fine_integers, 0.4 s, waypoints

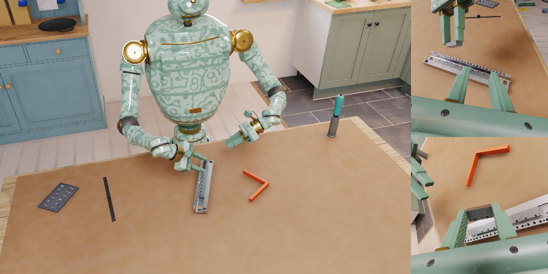R 487 -55 137, -2 78 -62, 80 -36 -48, 40. L 420 77 164, 1 -89 -46, -97 10 -21, 31. Base. Camera 1578 -330 1108, -78 21 -60, 27 96 -1
48736,-5486,13689,-20367,-10347,-4736,3962,41959,7744,16408,13989,-17617,10748,3123,0,0,0

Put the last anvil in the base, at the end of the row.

53203,-7053,10580,-23783,-14194,-2832,3264,41984,10761,14696,19047,-16629,6258,3123,-2,-1,-4
